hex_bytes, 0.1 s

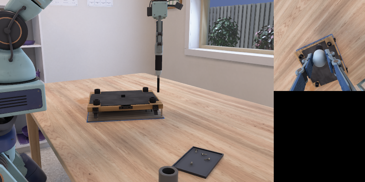R 94 88 1154, 0 100 -1, -4 -1 -100, 36. Base. Camera 375, 0 24 97, 100 1 0

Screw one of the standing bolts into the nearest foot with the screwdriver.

7EA80C81D800800800CF9800800800
